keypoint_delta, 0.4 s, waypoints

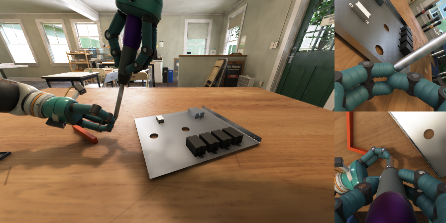R -90 11 285, -34 94 -2, 90 32 -31, 20, tips 0 -19 145, 12 18 146, -12 17 147. L -137 155 275, 94 34 9, 33 -74 -59, 0, tips 0 5 129, 12 -4 131, -12 -3 130. Base. Head 0 24. Camera 221, 0 41 91, 100 0 0

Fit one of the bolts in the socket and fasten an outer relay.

R500499500513505495486496504t500531485i500476489m500472486 L497513499500500500500500500t500500500i500500499m500500500 B500500500 E500500
